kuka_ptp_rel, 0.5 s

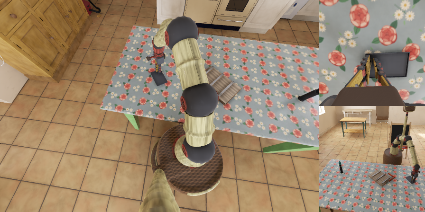R joints 4 37 24 75 0 43 81, 701 -44 785, 1 0 -100, -100 -9 -1, 11. Torso joints 155. Base. Camera 36 172 1623, 38 -13 -92, -31 -95 0

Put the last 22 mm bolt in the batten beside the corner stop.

PTP_REL {A1 0.04, A2 0.03, A3 0.17, A4 0.15, A5 -0.01, A6 -0.32, A7 -0.04}
